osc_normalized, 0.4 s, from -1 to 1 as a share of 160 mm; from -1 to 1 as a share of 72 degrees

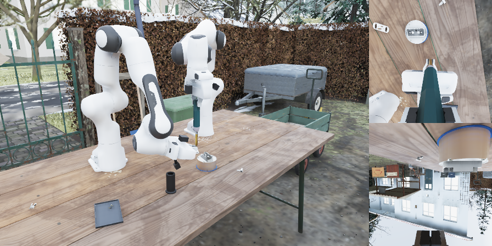R 441 -136 909, 37 90 -23, -93 38 0, 2. L 445 -124 1122, 0 -1 -100, 94 -33 0, 28. Camera 1232 -954 1387, -69 66 -30, 69 72 0

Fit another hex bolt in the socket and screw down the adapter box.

[0.000, 0.000, 0.000, 0.000, 0.000, 0.000, 0.58, 0.000, 0.000, 0.000, 0.000, 0.000, 0.000, 0.99]
